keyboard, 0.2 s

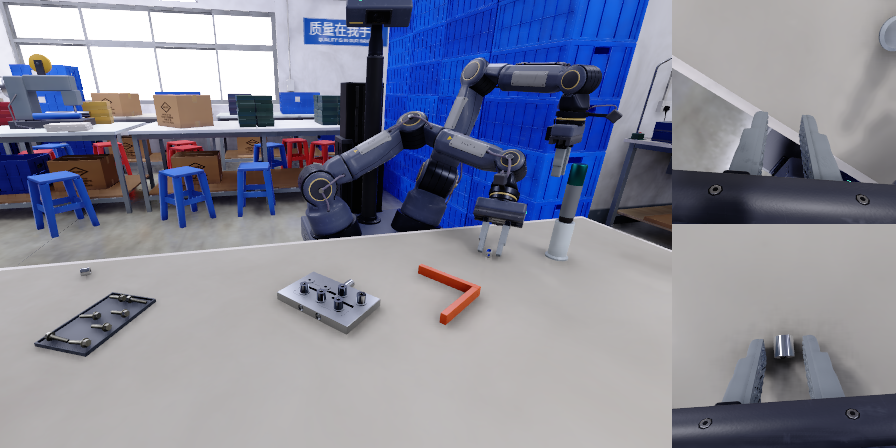R 371 352 751, -33 79 -52, -85 0 53, 30. L 590 197 905, 0 100 -1, -73 -1 -69, 25. Base. Camera 369, 0 36 93, 100 0 0

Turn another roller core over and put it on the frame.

R> f1 x20
